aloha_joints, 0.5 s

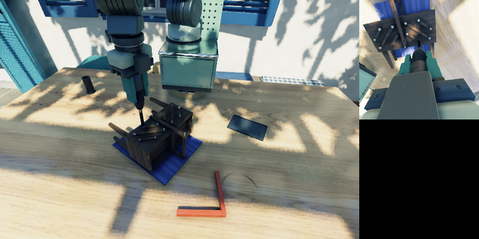R joints 21 29 15 110 -11 42 -60, 442 -103 247, 0 0 -100, 87 -49 1, 32. Camera 816 61 502, -74 -9 -66, -14 99 1
[0.372, 0.499, 0.267, 1.925, -0.190, 0.741, -1.055, 0.34]

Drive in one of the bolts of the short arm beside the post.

[0.370, 0.500, 0.266, 1.923, -0.191, 0.744, -1.053, 0.24]
